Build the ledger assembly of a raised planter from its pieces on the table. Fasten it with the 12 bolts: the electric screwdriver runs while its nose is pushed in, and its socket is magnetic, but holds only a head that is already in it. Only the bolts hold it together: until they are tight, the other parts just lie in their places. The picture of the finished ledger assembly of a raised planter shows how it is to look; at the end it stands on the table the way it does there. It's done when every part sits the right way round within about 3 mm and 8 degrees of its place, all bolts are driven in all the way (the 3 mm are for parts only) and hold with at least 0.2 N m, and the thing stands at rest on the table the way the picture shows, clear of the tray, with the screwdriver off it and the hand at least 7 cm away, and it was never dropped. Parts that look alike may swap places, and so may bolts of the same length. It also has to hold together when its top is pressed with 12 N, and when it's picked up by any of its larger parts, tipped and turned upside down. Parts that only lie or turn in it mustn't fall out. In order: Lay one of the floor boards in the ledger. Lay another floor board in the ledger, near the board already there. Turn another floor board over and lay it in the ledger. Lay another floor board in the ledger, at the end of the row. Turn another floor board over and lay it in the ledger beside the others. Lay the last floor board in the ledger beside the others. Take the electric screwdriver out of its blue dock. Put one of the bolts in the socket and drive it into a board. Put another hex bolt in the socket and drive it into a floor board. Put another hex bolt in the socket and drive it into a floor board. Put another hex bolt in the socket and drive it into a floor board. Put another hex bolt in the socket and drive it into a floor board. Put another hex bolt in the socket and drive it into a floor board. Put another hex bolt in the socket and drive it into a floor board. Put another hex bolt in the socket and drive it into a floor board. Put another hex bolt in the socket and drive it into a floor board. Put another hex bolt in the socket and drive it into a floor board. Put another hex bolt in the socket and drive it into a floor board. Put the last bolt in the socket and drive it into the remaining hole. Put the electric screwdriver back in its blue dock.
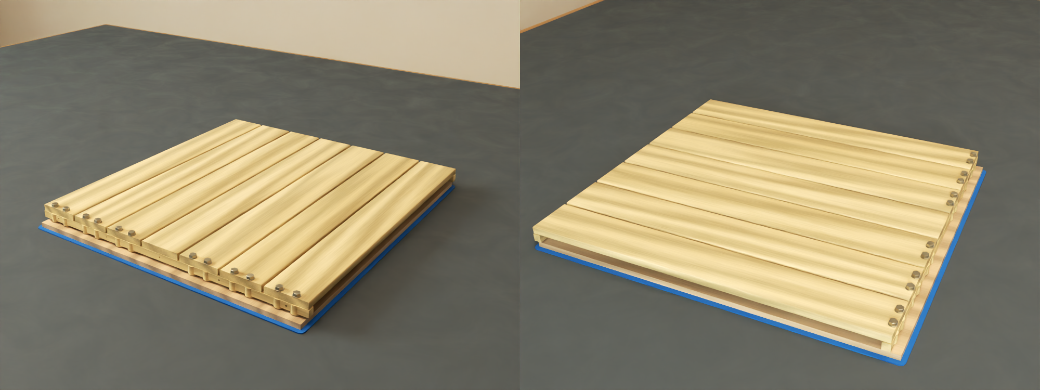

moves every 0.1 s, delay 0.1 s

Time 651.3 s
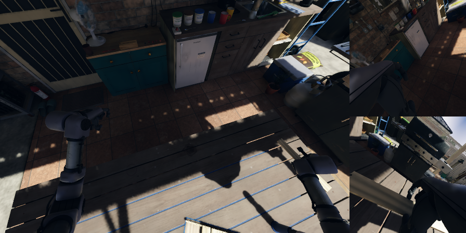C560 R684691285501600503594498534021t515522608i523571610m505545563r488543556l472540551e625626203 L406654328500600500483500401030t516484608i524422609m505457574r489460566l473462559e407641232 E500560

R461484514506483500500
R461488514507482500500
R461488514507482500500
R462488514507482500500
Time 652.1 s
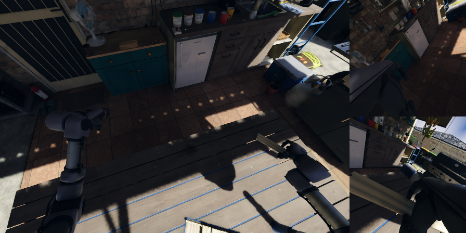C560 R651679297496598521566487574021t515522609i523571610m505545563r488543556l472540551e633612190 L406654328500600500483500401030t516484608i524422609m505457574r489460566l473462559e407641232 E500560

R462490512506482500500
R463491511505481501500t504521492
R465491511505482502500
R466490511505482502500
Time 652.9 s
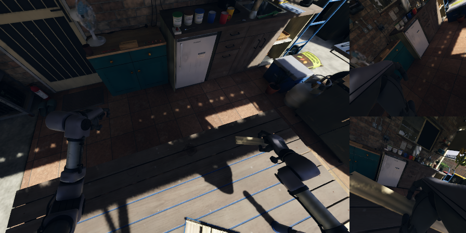C560 R616670307479593530515473595021t515522609i523571610m505545563r488543556l472540551e630617189 L406654328500600500483500401030t516484608i524422609m505457574r489460566l473462559e407641232 E500560

R467491507505482503500 L514502494504509493500
R468492505504482503500 L518502491505512491500
R469492506504482503500 L521502491506513489500
R470493506504483503500 L522502491506513488500
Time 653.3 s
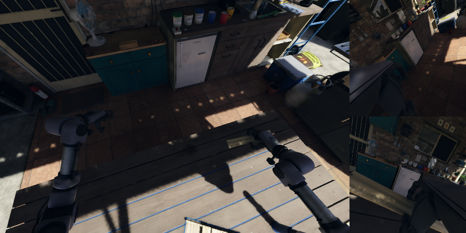C560 R601666310467590529490466593021t515522609i523571610m505545563r488543556l472540551e629619193 L414655325512599506468509406030t516484608i524422609m505457574r489460566l473462559e400640225 E500560

R469494505504482504500 L522502490507513488500
R470494504504482504500 L521502490507513488500
R471494505504482504500 L522502491506514488500
R470494504504482505500 L523502493506514488500
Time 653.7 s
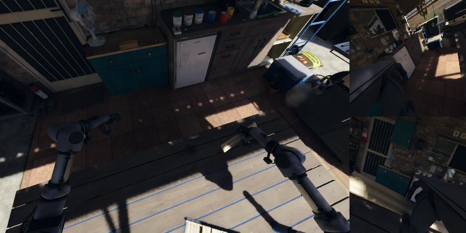C560 R589664311456586525470459586021t515522609i523571609m505545563r488543556l472540551e628622198 L423655322528595511454523414030t516484608i524422609m505457574r489460566l473462559e396638219 E500560

R472495503505483505500 L523502494506513487500
R473495502505483505500i498480490 L524502493506512487500
R472495502505482505500 L525502492507512487500
R472495502505482505500t505521492 L525502493507512486500
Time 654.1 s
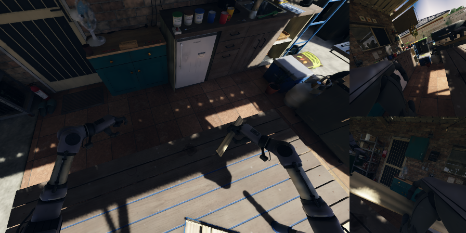C560 R576661313444581519453450572021t515522609i523570610m505545563r488543556l472540551e622629205 L434656319547588512444540427030t516484608i524422609m505457574r489460566l473462559e394637217 E500560

R473496502505483506500 L525502495506512486500
R471495502505484507500 L527501495505511486500
R469494502505485507500 L528500496505510485500
R464495502504487510500 L530500496505510485500
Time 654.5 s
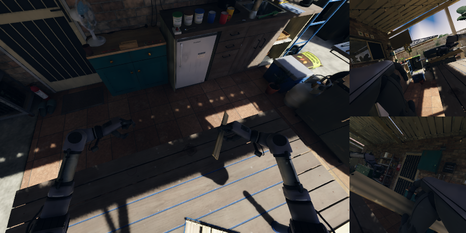C560 R560658313431572509441438551021t516522609i523570610m505545563r488543556l472540551e609639218 L448656316568573509444560443030t516484608i524422609m505457574r489460566l473462559e400641219 E500560

R458494503502491514500 L531500498504509485500
R454494502501494517500 L533500500503508483500
R455495502500496518500 L534499501503506483500
R456496502499498518500 L536499502502504483500
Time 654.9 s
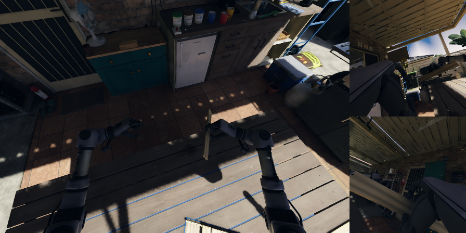C560 R540655314415553502453423544021t516522609i523570610m505545563r488543556l472540551e593647224 L463655315584553504454576453030t516484608i524422609m505457574r489460566l473462559e412646224 E500560

R456496503499499519500 L537497504501503482500
R457496503499499519500 L537498506499502482500
R458495502498500518500 L538499508498501482500
R457495503498500518500 L539498508498500482500
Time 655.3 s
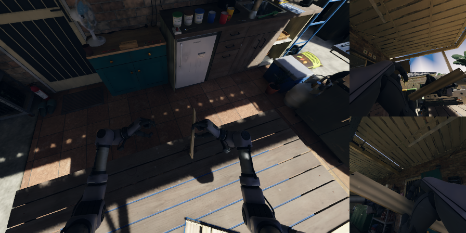C560 R523652315405531500473415545021t516522609i523570610m505545563r488543556l472540551e580651226 L478653318595532501472585454030t516484608i524422609m505457574r489460566l473462559e423649228 E500560

R457496503498500518500 L538497507498500482500
R460496504498500517500 L534497506498500483500
R466497503498500514500 L531497505499500486500
R480498501499500508500 L519498503499500491500
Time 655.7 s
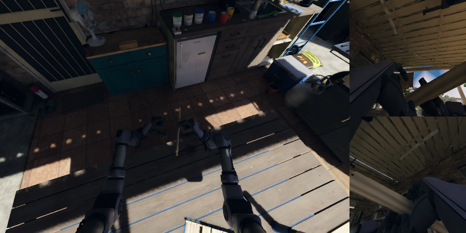C560 R503649316400502500498412548021t516522609i523570609m505545563r488543556l472540551e560653230 L496651321600503501498588452030t516484608i524422609m505457574r489460566l473462559e441650235 E500560

R493499500 L507500502
L501501501500500500500
R500500500500500500500 L500500500
hold
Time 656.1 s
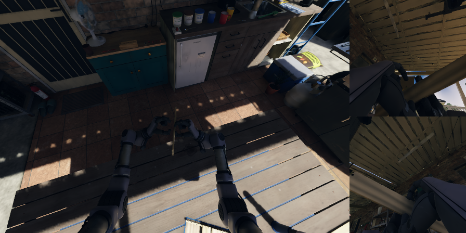C560 R501649316400500500500412548021t516522609i523570609m505545563r488543556l472540551e558653230 L498651321600500500500588452030t516484608i524422609m505457574r489460566l473462559e443650236 E500560

hold
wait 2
Rt503522492
hold
hold
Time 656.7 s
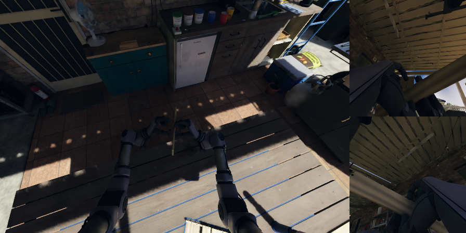C560 R501649316400500500500412548021t516522609i523570610m505545563r488543556l472540551e558653230 L498651321600500500500587452030t516484608i524422609m505457574r489460566l473462559e443650235 E500560

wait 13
Rt504522491
hold
hold
L503500500500501500500
L508500500499503500500
L512500500499504499500
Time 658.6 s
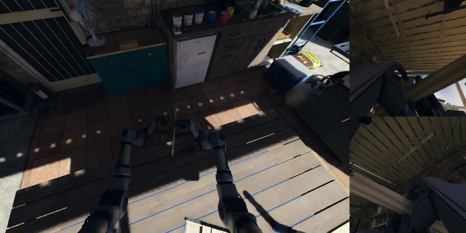C560 R501649316400500500500412548021t515522609i523570610m505545563r488543556l472540551e558653230 L499651321600500499500587451030t516484608i524422609m505457574r489460566l473462559e443650236 E500560

L513501499500503499500
L512501499500502500500
L509501500
L506500500
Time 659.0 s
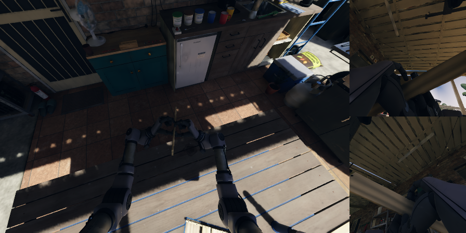C560 R501649316400500500500412548021t515522609i523570610m505545563r488543556l472540551e558653230 L505651321600499495498587451030t516484608i524422609m505457574r489460566l473462559e447649238 E500560

R500500500 L503500500
L501500500
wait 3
L499500501
hold
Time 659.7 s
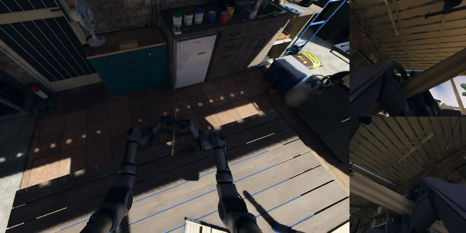C560 R501649316400500500500412548021t515522609i523570610m505545563r488543556l472540551e558653230 L505651321600499495498587451030t516484608i524422609m505457574r489460566l473462559e448649238 E500560

hold
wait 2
L499500500
Li500501500
L500500500t500499500
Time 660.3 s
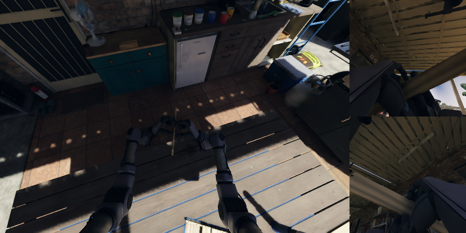C560 R501649316400500500500412548021t515522609i523570610m505545563r488543556l472540551e558653230 L505651321600499495498587451030t516484608i524422609m505457574r489460566l473462559e447649238 E500560

Lt500496499i500505499m500500499r500500499l500500499
Lt500491499i499509498m500500497r500500497l500500497
Lt501487498i499512497
Lt501486497i499512496m500500497r500500497
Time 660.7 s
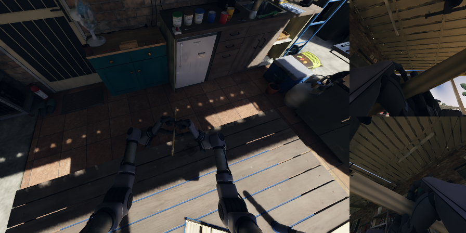C560 R501649316400500500500412548021t515522609i523570610m505545563r488543556l472540551e558653230 L505651321600499495498587451022t516479608i523429608m505456572r489460564l473462557e447649238 E500560

Lm500500497r500500497l500500498
Lt502483495i499516493m500500497l500500498
Lt502482495i499517493m500500497r500500497l500500498
Lt502480494i498519492m500500497r500500497l500499498
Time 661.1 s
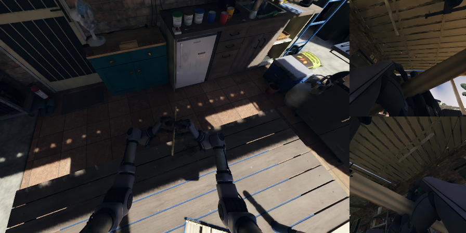C560 R501649316400500500500412548021t515522609i523570610m505545563r488543556l472540551e558653230 L505651321600499495498587451020t515477608i523429608m505456569r489460561l473462555e447649238 E500560

Lm500500497l500499498
Lm500500497r500499497l500499498
Rt505522491 Lm500500497l500499498
Lt504481493
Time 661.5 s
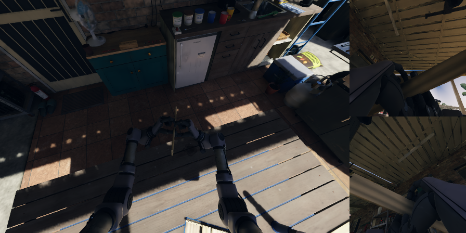C560 R501649316400500500500412548021t515522609i523570610m505545563r488543556l472540551e558653230 L505651321600499495498587451019t514477608i523429609m505456565r488459557l472461552e447649238 E500560

Lm500499498r500499499
Ll500499499
Lr500498499
hold
hold
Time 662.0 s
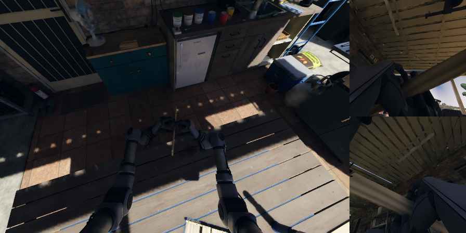C560 R501649316400500500500412548021t515522609i523570610m505545563r488543556l472540551e558653230 L505651321600499495498587451020t515477608i523429609m505455563r488457556l472459551e447649238 E500560

hold
hold
hold
hold
hold
hold
hold
hold
Rt505522491
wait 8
Rt504517494i499485493
Rt501506498i499494498
Rt500499500i500500501
Ri500501500 Lt504480493
Rt500499500
Rt500498500i500502499
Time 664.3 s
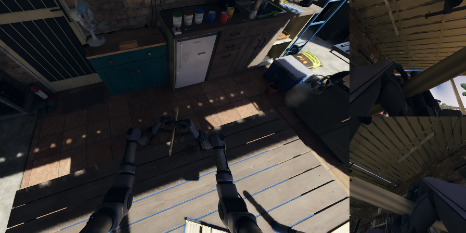C560 R501649316400500500500412548022t515521609i523571610m505545563r488543556l472540551e558653230 L505651321600499495498587451020t514477608i523429609m505455563r488457556l472459551e447649238 E500560

Rt500497501i500502500
Rt500498500i500502500
hold
Rt500496500i500504500m500499503r500499502l500499502
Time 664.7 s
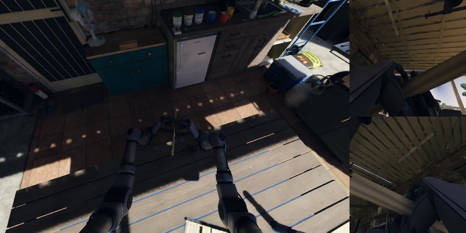C560 R501649316400500500500412548026t515519609i523573610m505545563r488543556l472540551e558653230 L505651321600499495498587451020t515477608i523429609m505455563r488457556l472459551e447649238 E500560

Rt500497500m500499507r500499505l500499504
Rm500498507r500499505l500499504
Rm500499507r500499505l500499505
Rm500500505r500499505l500499504
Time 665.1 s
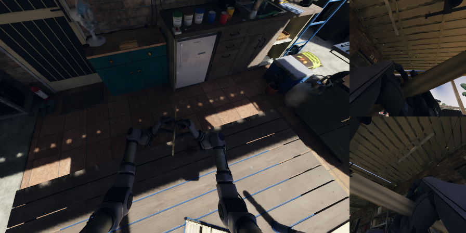C560 R501649316400500500500412548029t515516609i524577610m505543569r488542560l472539554e558653230 L505651321600499495498587451020t515477608i523429609m505455563r488457556l472459551e447649238 E500560

Rt501499499r500499504l500499504
Rr500499504l500499503
Rr500499502
Rm500500501
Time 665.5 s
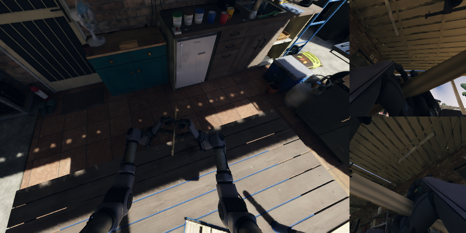C560 R501649316400500500500412548030t516515608i524577610m505543574r489541565l473538559e558653230 L505651321600499495498587451020t515477608i523429609m505455563r488457556l472459551e447649238 E500560

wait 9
R509500500500500499500
R522501500500500498500
R534502499501500494500 Lt505480492
R540502498501500489500
